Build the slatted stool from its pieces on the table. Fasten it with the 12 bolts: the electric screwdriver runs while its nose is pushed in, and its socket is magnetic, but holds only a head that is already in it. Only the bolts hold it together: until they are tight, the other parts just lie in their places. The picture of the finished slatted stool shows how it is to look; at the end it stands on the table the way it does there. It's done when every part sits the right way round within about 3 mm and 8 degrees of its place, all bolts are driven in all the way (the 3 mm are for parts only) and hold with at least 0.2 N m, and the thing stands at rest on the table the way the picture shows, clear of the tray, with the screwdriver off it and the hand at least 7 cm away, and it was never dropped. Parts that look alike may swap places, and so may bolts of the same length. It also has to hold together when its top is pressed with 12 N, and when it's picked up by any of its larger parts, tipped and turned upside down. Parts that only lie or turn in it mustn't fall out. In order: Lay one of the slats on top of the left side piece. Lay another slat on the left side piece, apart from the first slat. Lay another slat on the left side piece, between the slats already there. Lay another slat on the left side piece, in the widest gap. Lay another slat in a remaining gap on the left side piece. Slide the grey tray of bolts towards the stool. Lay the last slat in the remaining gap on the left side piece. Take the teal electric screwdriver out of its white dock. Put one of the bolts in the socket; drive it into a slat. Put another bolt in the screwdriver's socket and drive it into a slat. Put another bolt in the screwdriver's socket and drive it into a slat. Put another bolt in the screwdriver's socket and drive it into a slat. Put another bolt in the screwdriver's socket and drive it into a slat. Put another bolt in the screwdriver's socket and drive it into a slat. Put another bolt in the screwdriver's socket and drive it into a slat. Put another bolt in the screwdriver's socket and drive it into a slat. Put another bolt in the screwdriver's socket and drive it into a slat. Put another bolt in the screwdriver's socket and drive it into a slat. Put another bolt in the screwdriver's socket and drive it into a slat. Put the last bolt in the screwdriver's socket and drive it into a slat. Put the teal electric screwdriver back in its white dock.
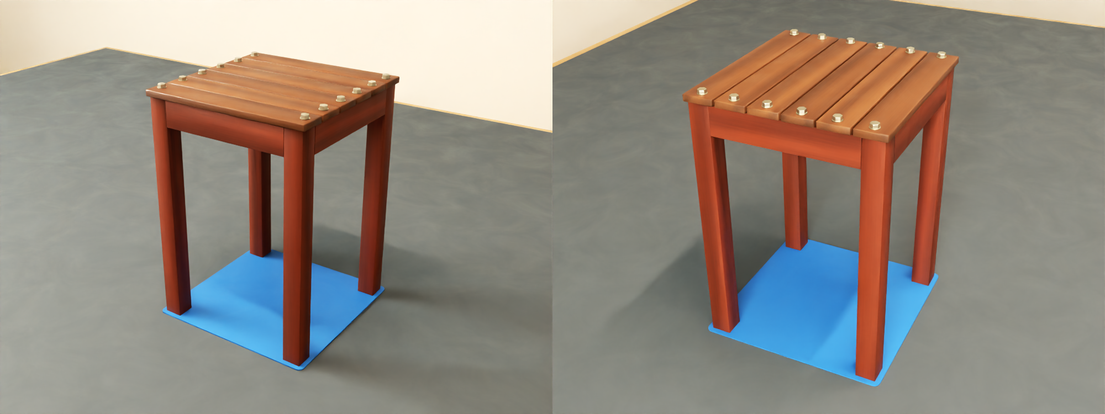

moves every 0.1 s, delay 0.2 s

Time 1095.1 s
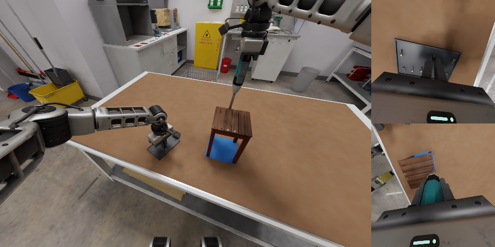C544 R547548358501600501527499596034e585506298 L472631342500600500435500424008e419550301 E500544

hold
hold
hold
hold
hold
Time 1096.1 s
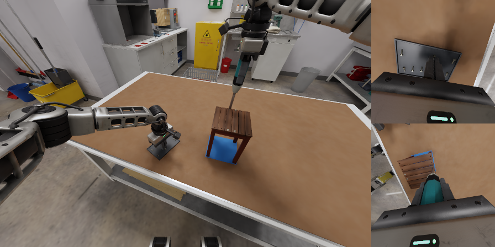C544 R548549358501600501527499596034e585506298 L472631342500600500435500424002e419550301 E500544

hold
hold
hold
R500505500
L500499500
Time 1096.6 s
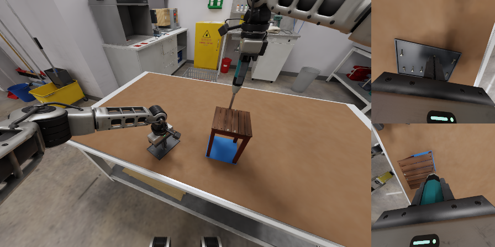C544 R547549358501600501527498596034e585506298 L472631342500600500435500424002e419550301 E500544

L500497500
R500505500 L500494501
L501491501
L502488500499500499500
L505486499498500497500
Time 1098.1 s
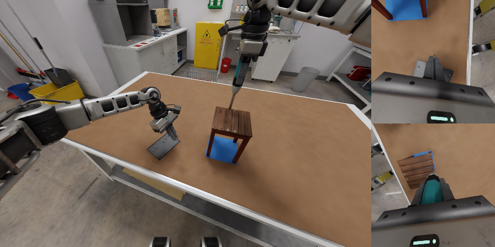C544 R547549358501600501527498596034e585506298 L491607340544588479447507415002e417549300 E500544

L523476499491495483500
L522476499491495483500
L521476499491496484500
L521476499491496484500
L522476499491495483500
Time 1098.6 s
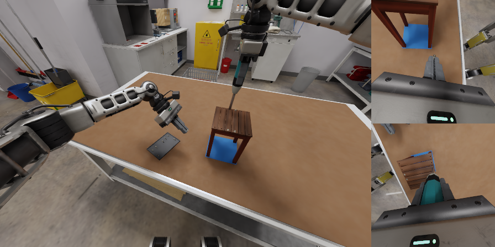C544 R547549358501600501527498596034e585506298 L503594339570566471456507410002e419553299 E500544

L522477499491495483500
L521476499491495483500
L522476499491496484500
L522478499491496485500
L522483498492496487500
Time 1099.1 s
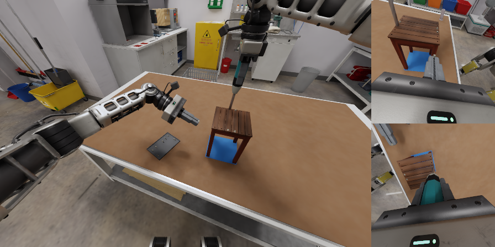C544 R547549358501600501527498596034e585506298 L516579338589533469466503406002e422560298 E500544

L523491497494497490500
L522497496497498493500
L519504496498499496500
L515508496
L509508498
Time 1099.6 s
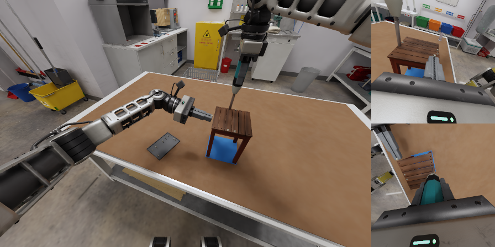C544 R547549358501600501527498596034e585506298 L526576337594518471470500404002e428565297 E500544

L503506499
L500505500
L500504500
L501503500
L501503500
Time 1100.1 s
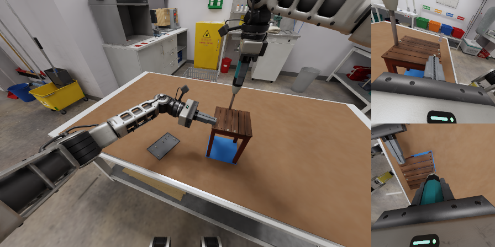C544 R547549358501600501527498596034e585506298 L528579336594517471470500404002e430567297 E500544

L500503500
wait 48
R500503500
R500502500
R500501501
R500500500
R500499500
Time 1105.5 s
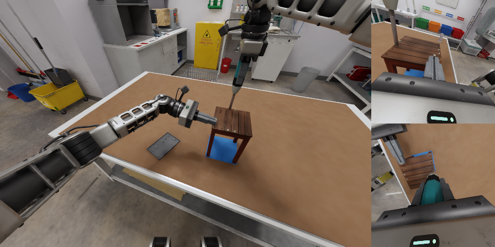C544 R548549358501600501527498596034e585506298 L528579336594517471470500404002e431567297 E500544

R500496499
R500493499
R499486498
R496481495
R491480490
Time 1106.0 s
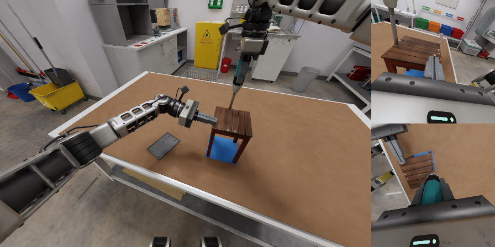C544 R547546358501600501527499596034e584505297 L528579336594517471470500405002e431567296 E500544

R486482484
R480488477
R476494472
R474497471499500500500
R475498473
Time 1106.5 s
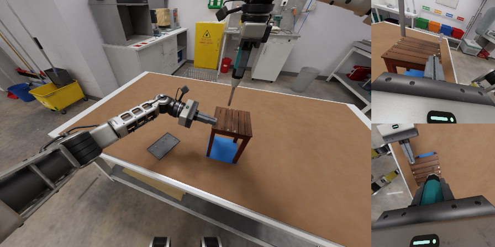C544 R540539350501600501527499596034e585501295 L528579336594517471470500405002e431567297 E500544

R479500477499500501500
R484501481
R490502488
R494502495
R497502499
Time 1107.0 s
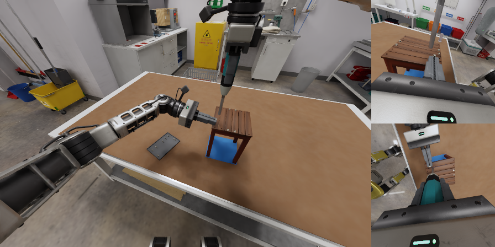C544 R529540337501600500527500596034e585500295 L528579336594517471470500405002e431567297 E500544

R499502500
R500502500
R501501500
hold
hold
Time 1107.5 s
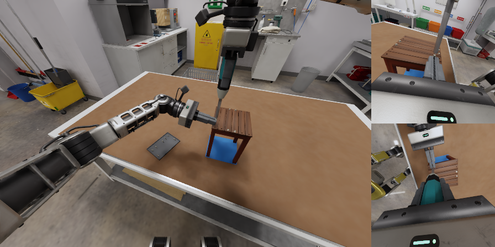C544 R528541336500600500527500596034e585500295 L528579336594517471470500405002e431567297 E500544

R500499500
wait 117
R500500499
R500502498501500500500
hold
hold
hold
hold
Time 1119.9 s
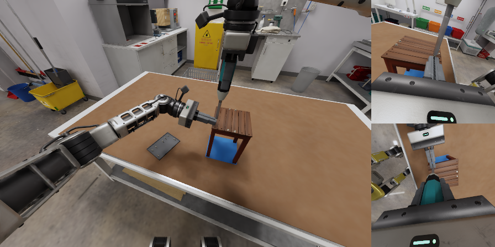C544 R528542336500600501527499596034e586501295 L528579336594517471470500405002e431567297 E500544

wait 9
R500500500
R500502500
R500504500
R500506500
R500506500
R501505500
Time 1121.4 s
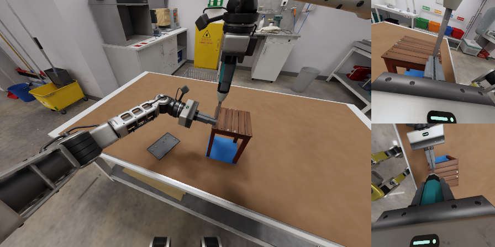C544 R528544336501600501527499596034e586501295 L528579336594517471470500404002e431567297 E500544

L500502500
R500504500
hold
hold
R500502500
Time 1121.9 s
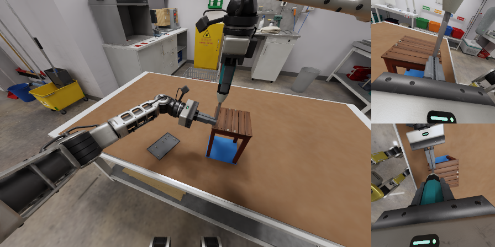C544 R528544336500600501527499596034e587502295 L528579336594517471470500405002e431567297 E500544

R500501500
R500499500
hold
hold
hold
hold
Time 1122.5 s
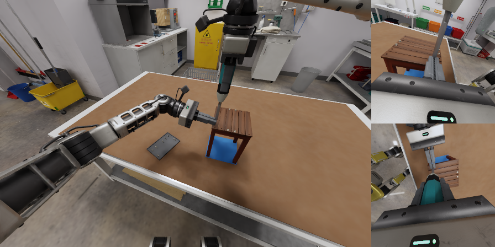C544 R528544336500600501527499596034e586501295 L528579336594517471470500405002e431567297 E500544

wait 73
L500503500500500500515
L500503500500500500506
R500500501
hold
R500497500
R500495500
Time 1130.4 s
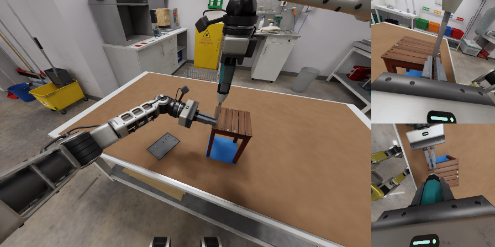C544 R528544336501600501527499596034e586501295 L529579336594516471470500405007e431567297 E500544

R499493499
R499491499
R499491500
R502491502
R505492503
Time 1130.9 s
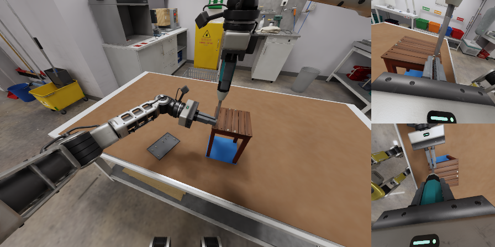C544 R528541335500600501527499596034e586500295 L529579336594516471470500405005e431567296 E500544

R512495507
R518497511
R526499515
R531499519
R536500521
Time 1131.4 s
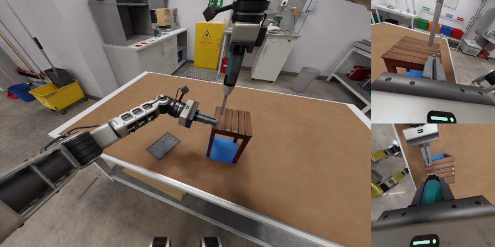C544 R535539340500600501527499596034e588501294 L529579336594516471470500405005e431567296 E500544

R536501521
R535501520
R532501519499500500500
R526501516
R519502512
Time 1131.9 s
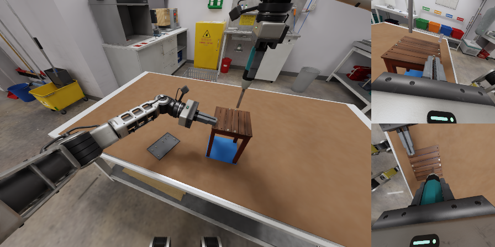C544 R554540351500600500527500596034e592504293 L529579336594516471470500405005e431567296 E500544

R512503507
R506503503
R501502501
hold
R500499500
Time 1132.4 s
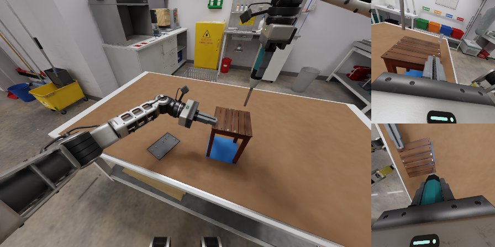C544 R560541354500600500527500596034e593505293 L529579336594516471470500405005e431567296 E500544

hold
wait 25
L499503500501500501495
hold
hold
hold
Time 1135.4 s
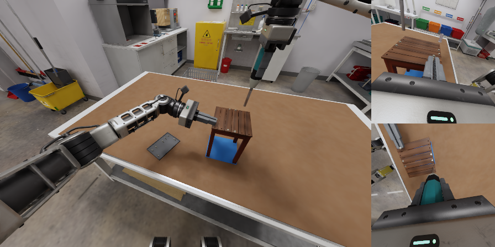C544 R560541354500600500527500596034e593505293 L529579336594516471470500405002e431567296 E500544

hold
R500498500
R497496499
R493494496
R485494491
R475495486
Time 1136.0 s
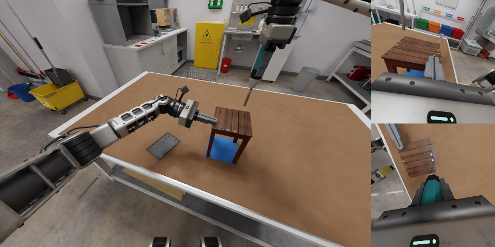C544 R559540354500600500527500596034e592505293 L528579336594517471470501405002e431567296 E500544

R466495481
R459495477
R458496476e490491502
R460498477
R466499480
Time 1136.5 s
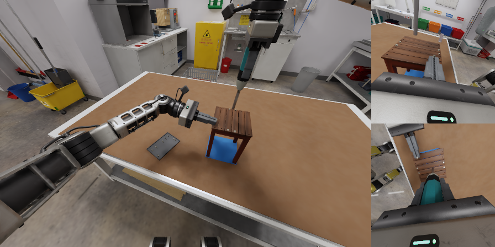C544 R538538342501600500527500596034e589502294 L528579336594517471470501405002e431567296 E500544

R473500485
R483500490
R492500495
R497500499
hold
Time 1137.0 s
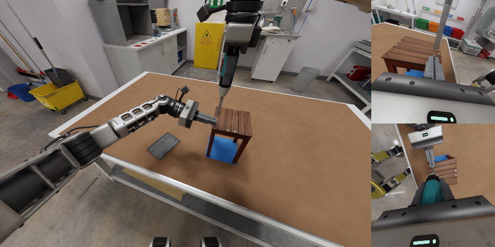C544 R528539336500600500527500596034e585500295 L529579336594517471470501405002e431567296 E500544

hold
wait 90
R500500499
hold
R501502500
R501503500
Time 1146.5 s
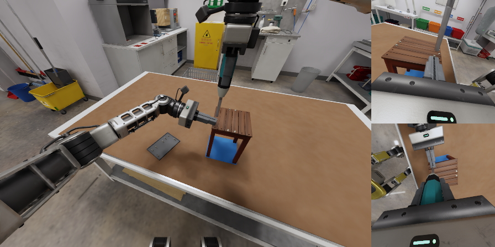C544 R528539336500600500527500596034e585501295 L528579336594517471470501405002e431567296 E500544

R501504499
R501503499
R501503499
R501502500
hold
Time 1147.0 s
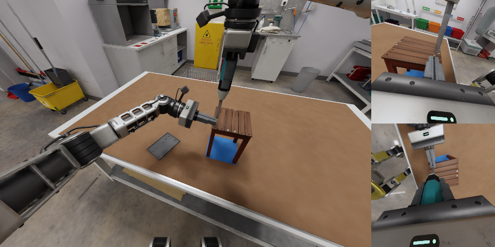C544 R529542336500600500527500596034e586502295 L528579336594517471470501405002e431567296 E500544

hold
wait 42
R500500500
R500501500501500500500
hold
hold
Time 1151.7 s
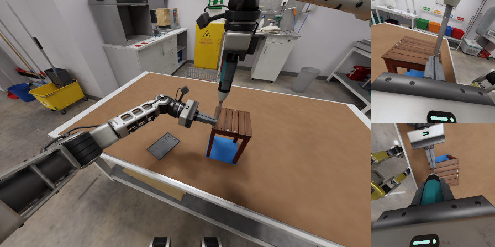C544 R529543336500600500527499596034e586502295 L528579336594517471470501405002e431567296 E500544

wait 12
R500501500
R500504500
R500506500
R499507500
R499506500
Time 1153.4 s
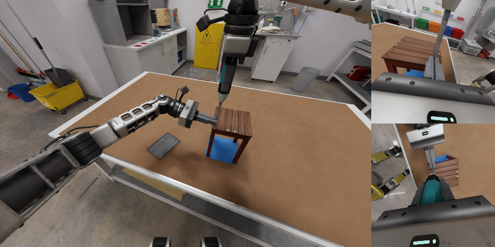C544 R529544336500600501527499596034e587503295 L528579336594517471470501404002e431567296 E500544

hold
hold
hold
hold
hold
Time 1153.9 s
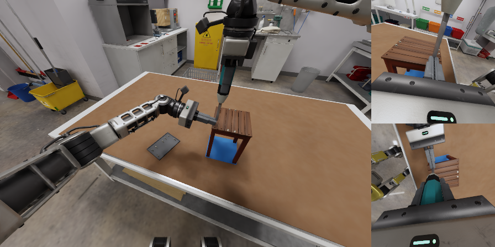C544 R529545336501600501527499596034e587503295 L528579336594516471470501405000e431567297 E500544

R501502500
R500500500
R499500501
hold
R500499500500500500500 L500500500500500500500
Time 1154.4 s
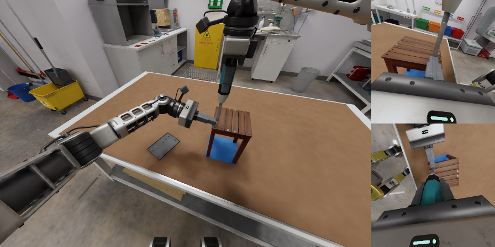C544 R529544336501600500527499596034e587503295 L528579336594517471470501405000e431567297 E500544

hold
hold
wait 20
L500501500500500500514
L500501500500500500508
hold
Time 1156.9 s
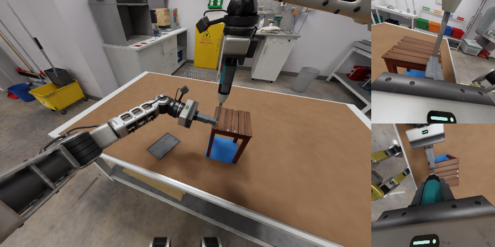C544 R529544335501600500527499596034e587503295 L528579336594517471470501405000e431567296 E500544

hold
hold
R500498500
R500496500
R500494500
R500493500
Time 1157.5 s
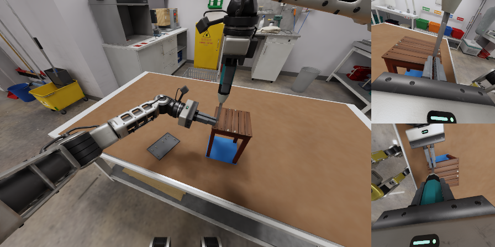C544 R529544335501600500527499596034e587502295 L528579336594516471470501405006e431567296 E500544

R500492500
R501492501
R504492502
R507493505
R514494508
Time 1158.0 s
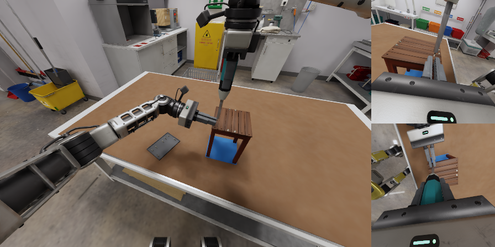C544 R530540336501600500527499596034e586501295 L528579336594516471470501405006e431567296 E500544

R521496512
R528498517
R533499520
R535499521
R535500520500500500500
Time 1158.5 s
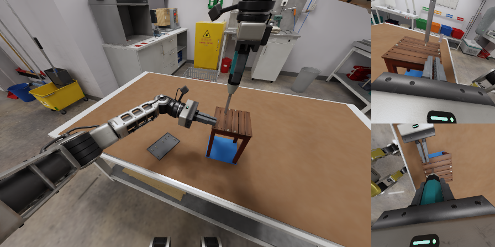C544 R540539342501600500527499596034e590503293 L528579336594516471470501405006e431567296 E500544

R533501519
R530502517
R523503514
R515504510500500500500
R507503506
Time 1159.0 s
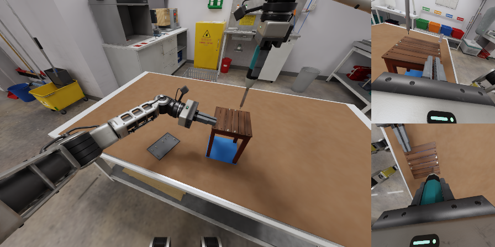C544 R557540352501600500527500596034e593505293 L528579336594516471470501405006e431567296 E500544

R502502502
R500501500
hold
hold
hold
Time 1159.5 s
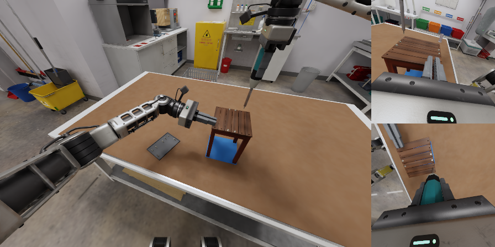C544 R560542354501600500527500596034e593506293 L528579336594516471470501405006e431567296 E500544

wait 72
L500500500
L500498500
L500496500
L500495500
L499495501
R500499500 L498496501
